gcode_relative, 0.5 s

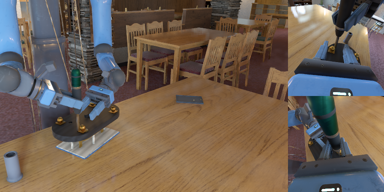R 526 -111 218, 9 87 -48, 99 -14 -8, 29. L 503 -73 158, 45 -83 -32, -86 -50 8, 50. Base. Camera 1291 -403 573, -74 55 -38, 58 81 3

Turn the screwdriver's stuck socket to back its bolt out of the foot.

T1 G91 G1 X0.0 Y0.0 Z0.0 A0.0 B0.0 C0.0 S20.1
